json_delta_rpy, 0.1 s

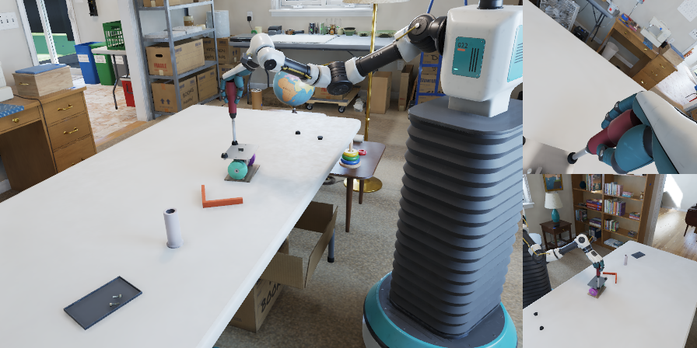R 486 -643 269, 8 -4 -100, 50 -87 7, 22, tips 16 29 124, 23 65 125, 6 68 125, -10 43 56, -22 42 51. Base. Camera 1286 648 682, -52 -74 -43, -80 59 -4

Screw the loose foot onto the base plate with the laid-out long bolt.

{"arm": {"position": {"x": -0.1, "y": 0.3, "z": -0.9}, "grip": 0.08, "thumb": {"thumb_x": 0.8, "thumb_y": 4.5, "thumb_z": -2.0}, "index": {"index_x": -0.3, "index_y": -2.6, "index_z": -0.9}, "middle": {"middle_x": -0.4, "middle_y": -2.8, "middle_z": -0.5}}}
